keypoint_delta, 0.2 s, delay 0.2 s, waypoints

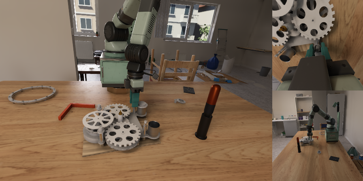R 8 307 564, 1 100 0, -28 0 96, 26. Camera 1158, 2 40 92, 100 -6 0

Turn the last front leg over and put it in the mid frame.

R500494500500500500500500500
